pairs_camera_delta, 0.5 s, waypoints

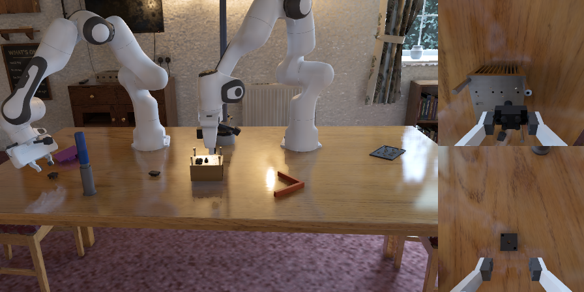R -689 77 1437, 55 83 12, -30 33 -89, 46. L -26 10 1354, 4 94 33, -4 33 -94, 39. Camera 585, -4 -94 -34

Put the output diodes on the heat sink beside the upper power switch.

R: position x=+0 y=+0 z=+0 | L: position x=+2 y=+16 z=+7 rotation rx=+0.1 ry=+0.0 rz=+0.0 grip=-10
